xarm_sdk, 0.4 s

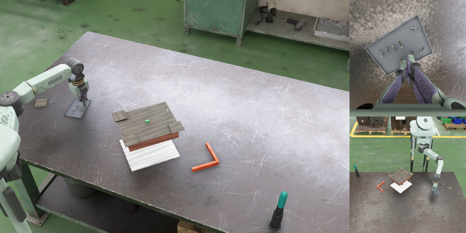R 869 106 37, 0 0 -100, 94 -34 0, 0. Base. Camera -396 -983 1448, 66 29 -69, 39 -92 -1
arm.set_servo_cartesian([869.1, 105.7, 37.4, 179.8, 0.2, 69.9])
arm.set_gripper_position(0)
base.move(0.0, 0.0, 0.0)

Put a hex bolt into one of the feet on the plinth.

arm.set_servo_cartesian([868.6, 105.4, 28.3, 179.8, 0.2, 69.9])
base.move(0.1, -0.1, 0.0)
